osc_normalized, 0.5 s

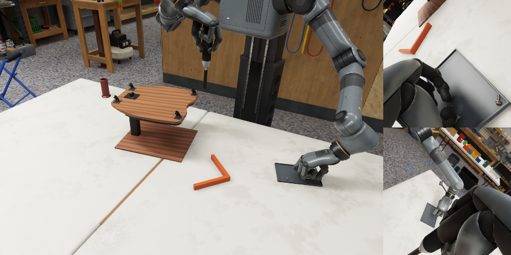R 513 108 1160, -3 8 -100, -42 90 9, 14, tips 8 32 121, 25 65 124, 6 59 123, -14 43 57. L 410 495 768, 9 3 -100, -49 87 -2, 0, tips 18 -34 107, 25 -58 108, 6 -44 75, -13 -40 67. Base. Camera 1198 638 1406, -64 -55 -54, -66 75 2

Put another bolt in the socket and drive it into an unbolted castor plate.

[-0.159, 0.293, -0.113, 0.012, -0.009, 0.296, 1.00, 0.000, 0.000, 0.000, 0.000, 0.000, 0.000, 0.000, 0.000, 0.000, 0.000, 0.000, 0.000, 0.000, 0.000, 0.000, 0.000, 0.000, 0.000, 1.00, 0.000, 0.000, 0.000, 0.000, 0.000, 0.000, 0.000, 0.000, 0.000, 0.000, 0.000, 0.000, 0.000, 0.000, 0.000]
